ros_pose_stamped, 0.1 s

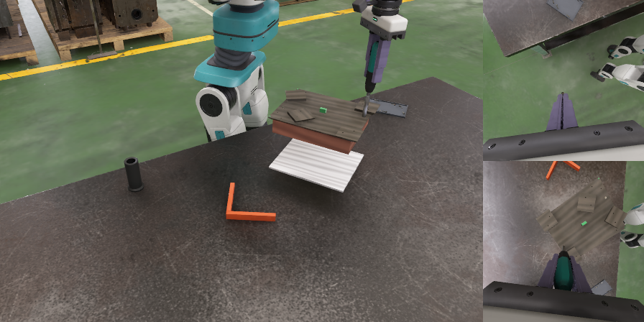R 563 -353 313, 1 0 -100, -67 74 0, 27. L 399 390 261, 0 1 -100, -76 -65 0, 2. Base. Camera 673 -1458 802, -33 73 -59, 91 41 0
right_pose: {position: {x: 0.5629, y: -0.3532, z: 0.3126}, orientation: {x: -0.359, y: 0.933, z: -0.001, w: 0.004}}
right_gripper: {position: 0.0274}
left_pose: {position: {x: 0.3990, y: 0.3904, z: 0.2613}, orientation: {x: -0.908, y: 0.419, z: 0.005, w: 0.005}}
left_gripper: {position: 0.0016}
base: {forward: 0.0000, left: 0.0000, turn_left: 0.000}

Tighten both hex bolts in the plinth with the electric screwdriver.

right_pose: {position: {x: 0.5618, y: -0.3530, z: 0.3126}, orientation: {x: -0.359, y: 0.933, z: 0.002, w: -0.001}}
right_gripper: {position: 0.0001}
left_pose: {position: {x: 0.3988, y: 0.3905, z: 0.2614}, orientation: {x: -0.908, y: 0.419, z: 0.005, w: 0.005}}
left_gripper: {position: 0.0001}
